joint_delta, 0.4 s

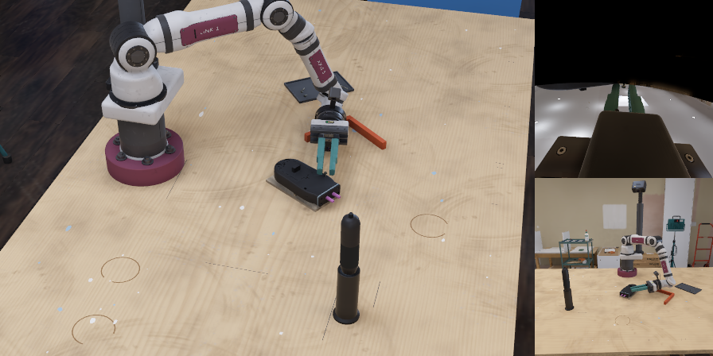R joints -35 78 77 -103 116 -60, 402 12 52, 16 -98 -11, 99 16 0, 14. Camera 686 -1460 1160, -21 77 -60, 96 26 -1

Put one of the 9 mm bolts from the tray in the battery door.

R498499498500503496499
